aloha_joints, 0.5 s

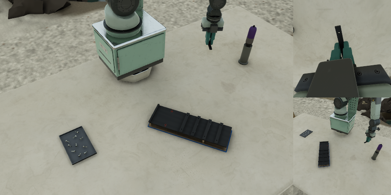R joints -82 46 -9 116 21 19 86, 117 378 87, 0 0 -100, -51 -86 0, 10. Camera 944 -500 898, -59 36 -72, 53 85 -1
[-1.424, 0.810, -0.161, 2.026, 0.368, 0.328, 1.500, 0.11]

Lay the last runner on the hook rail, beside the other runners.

[-1.107, 0.706, -0.088, 2.278, 0.361, 0.168, 1.318, 0.01]
